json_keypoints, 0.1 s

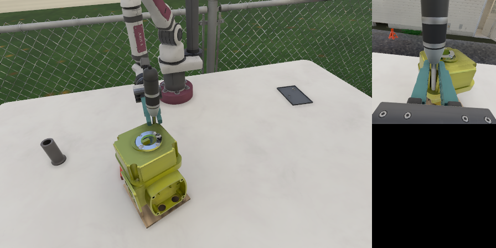R 422 -125 206, 99 4 -15, 4 -100 0, 17. Camera 866 -125 561, -74 15 -65, 22 97 -4
{"arm": {"points": [303.8, -129.6, 223.7, 421.7, -107.0, 205.6, 423.0, -143.6, 205.6]}}

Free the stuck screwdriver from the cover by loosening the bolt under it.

{"arm": {"points": [303.6, -129.5, 223.7, 421.8, -115.2, 205.6, 422.5, -135.2, 205.7]}}
